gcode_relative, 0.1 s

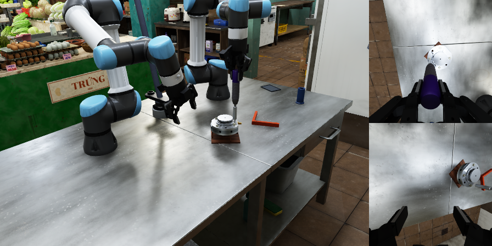R 463 -264 231, -1 34 -94, 1 94 34, 85. L 472 34 310, 0 0 -100, -100 5 0, 31. Camera 1184 -959 673, -65 62 -43, 70 71 -4

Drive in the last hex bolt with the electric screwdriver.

T2 G91 G1 X1.7 Y0.9 Z-0.4 A0.0 B0.0 C0.0 S0.0
